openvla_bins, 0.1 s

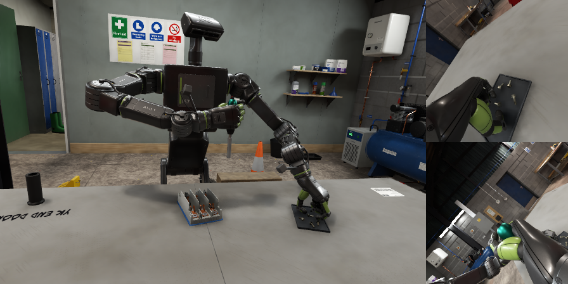R 97 -121 882, 57 -28 77, 81 5 -58, 0, tips 35 63 103, 20 37 68, 6 36 68, -9 32 65, -21 30 63. L 329 253 852, -6 97 25, -71 -22 67, 17, tips 17 -24 106, 17 -69 108, 6 -43 74, -10 -40 66, -21 -39 60. Base. Camera 441, 6 -97 -25

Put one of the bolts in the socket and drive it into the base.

128 128 128 128 128 128 0 128 128 128 128 128 128 128 128 128 128 128 128 128 128 128 128 128 128 128 128 128 45 128 128 128 128 128 128 128 128 128 128 128 128 128 128 128 128 128 128
